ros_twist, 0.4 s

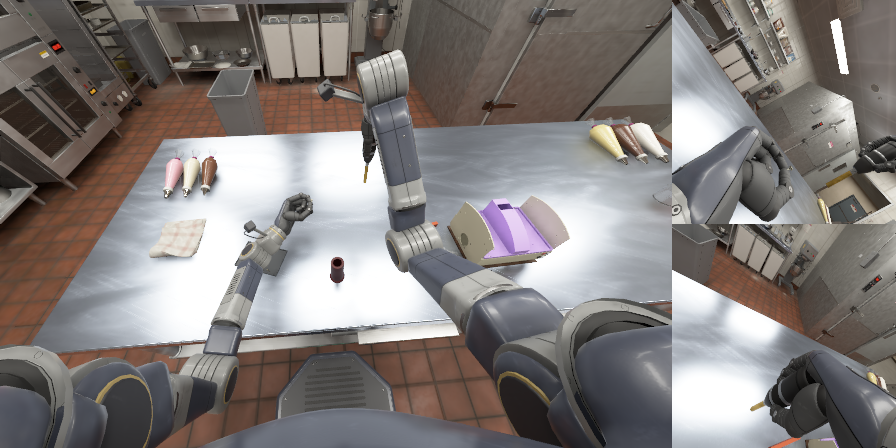R 605 -130 323, 4 0 -100, 94 -34 3, 27, tips 16 27 124, 23 70 125, 6 69 124, -10 43 56, -22 41 51. L 580 28 157, 18 -96 21, -98 -19 0, 0, tips 18 -39 106, 19 -52 108, 7 -45 64, -10 -42 57, -22 -41 52. Base. Camera 108 -6 675, 59 -4 -80, -7 -100 0

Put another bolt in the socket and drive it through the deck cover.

right_twist: {linear: {x: -0.007, y: 0.216, z: -0.003}, angular: {x: 0.02, y: -0.02, z: 0.02}}
right_gripper: {position: 0.012}
right_thumb: {thumb_x: 0.000, thumb_y: -0.002, thumb_z: 0.000}
right_index: {index_x: 0.000, index_y: 0.000, index_z: 0.000}
right_middle: {middle_x: 0.000, middle_y: 0.000, middle_z: 0.000}
right_ring: {ring_x: 0.000, ring_y: 0.000, ring_z: 0.000}
right_little: {little_x: 0.000, little_y: 0.000, little_z: 0.000}
left_twist: {linear: {x: 0.001, y: 0.000, z: 0.011}, angular: {x: -0.02, y: 0.02, z: 0.02}}
left_gripper: {position: 0.000}
left_thumb: {thumb_x: 0.000, thumb_y: 0.000, thumb_z: 0.000}
left_index: {index_x: 0.000, index_y: 0.000, index_z: 0.000}
left_middle: {middle_x: 0.000, middle_y: 0.000, middle_z: 0.000}
left_ring: {ring_x: 0.000, ring_y: 0.000, ring_z: 0.000}
left_little: {little_x: 0.000, little_y: 0.000, little_z: 0.000}
cmd_vel: {linear: {x: 0.000, y: 0.000}, angular: {z: 0.000}}
